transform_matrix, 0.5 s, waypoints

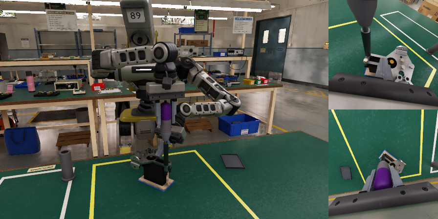R 529 58 1011, 0 1 -100, 17 -98 -1, 36. L 479 39 863, 62 -52 -59, -64 -77 -1, 0. Base. Camera 1174 -16 1234, -95 10 -28, 11 99 -1
right matrix: 0.985 0.174 -0.005 0.529 0.174 -0.985 0.006 0.058 -0.004 -0.007 -1.000 1.011; gripper: 0.036
left matrix: 0.446 -0.642 0.624 0.479 -0.382 -0.767 -0.516 0.039 0.810 -0.008 -0.587 0.863; gripper: 0.000
base: 0.000 0.000 0.000

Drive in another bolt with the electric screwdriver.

right matrix: 0.985 0.173 -0.005 0.529 0.173 -0.985 0.000 0.042 -0.005 -0.001 -1.000 1.038; gripper: 0.026
left matrix: 0.464 -0.640 0.612 0.478 -0.391 -0.768 -0.507 0.041 0.795 -0.004 -0.607 0.853
